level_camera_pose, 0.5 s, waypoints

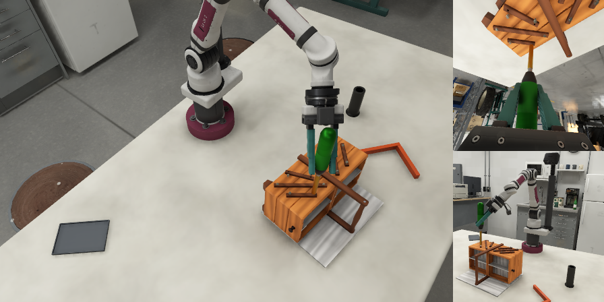R 172 634 454, -1 74 -67, 100 0 -1, 32. Camera 921, -5 78 63, 100 6 0
R543659363499574433600500499032

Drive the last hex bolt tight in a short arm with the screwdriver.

R543660363500574433600500499001
